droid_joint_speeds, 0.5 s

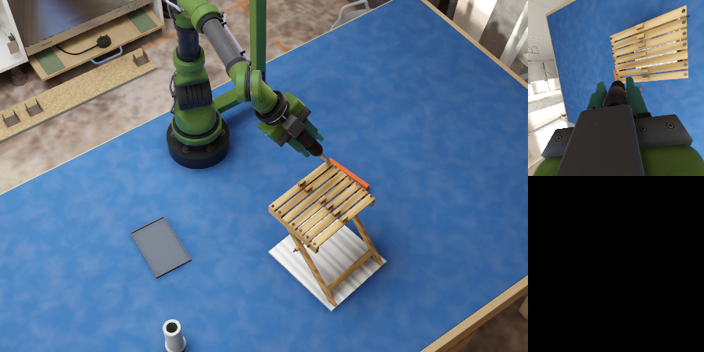R joints 20 -4 13 97 8 87 -42, 383 67 358, 32 48 -82, 13 -88 -46, 33. Camera 1139 -574 1605, -48 33 -81, 57 82 0

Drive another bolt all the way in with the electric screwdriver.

[-0.21, 0.03, 0.33, -0.32, -0.73, 0.00, 0.60, 1.00]
